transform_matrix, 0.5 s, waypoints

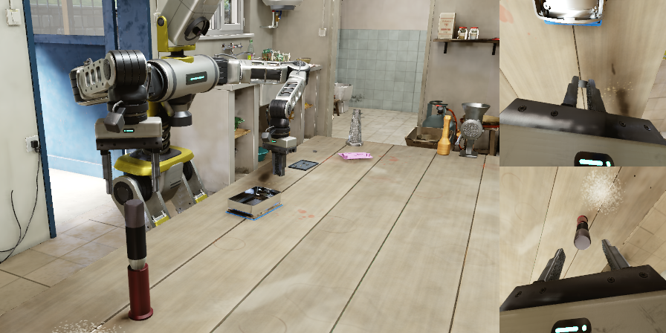R 397 -653 265, 0 -1 -100, -78 -62 0, 70. L 346 123 73, 1 0 -100, -94 34 -1, 17. Base. Camera 967 -1302 553, -44 85 -29, 89 46 1
right matrix: 0.624 -0.782 0.001 0.397 -0.782 -0.624 -0.007 -0.653 0.006 0.003 -1.000 0.265; gripper: 0.070
left matrix: -0.338 -0.941 0.012 0.346 -0.941 0.338 -0.003 0.123 -0.002 -0.012 -1.000 0.073; gripper: 0.017
base: 0.000 0.000 0.000

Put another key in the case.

right matrix: 0.624 -0.782 -0.003 0.396 -0.782 -0.624 -0.007 -0.653 0.004 0.007 -1.000 0.265
left matrix: -0.191 -0.981 0.011 0.363 -0.982 0.191 -0.006 0.013 0.004 -0.012 -1.000 0.068; gripper: 0.007
base: 0.000 0.000 -0.001
